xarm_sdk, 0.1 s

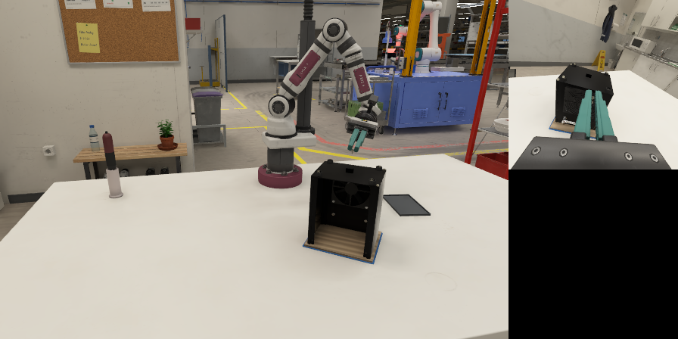R 351 111 228, 77 -59 -25, -57 -81 17, 6. Camera 1206 -345 497, -92 19 -34, 20 98 -1
arm.set_servo_cartesian([351.4, 110.9, 228.0, 146.1, -72.4, -2.5])
arm.set_gripper_position(64)

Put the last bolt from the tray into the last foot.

arm.set_servo_cartesian([366.6, 64.4, 237.7, 134.6, -82.8, 1.3])
arm.set_gripper_position(1)
